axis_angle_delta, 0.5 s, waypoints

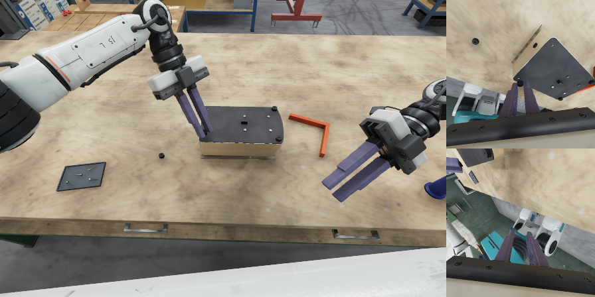R 292 -252 891, -41 76 -50, -45 -65 -62, 30. L 488 12 875, -39 -32 -86, 62 -79 1, 15. Base. Head -5 55. Camera 142 -7 1275, 58 -5 -82, -9 -100 0

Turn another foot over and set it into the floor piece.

right position: 0.0 0.0 0.0
left position: -0.2 0.2 -1.0; gripper: 1.0
base: 0.0 0.0 0.0
